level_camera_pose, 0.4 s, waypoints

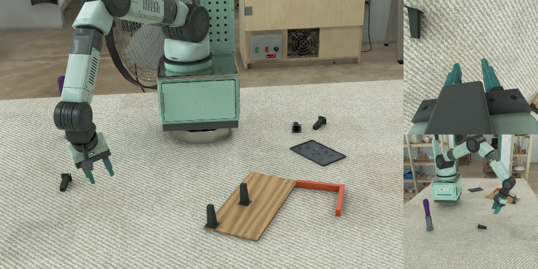R -308 760 1403, 13 92 36, 92 -25 30, 44. Camera 840, -2 42 91, 100 4 0
R423690601513592536592475530044

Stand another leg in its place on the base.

R401689613504575566599490505044
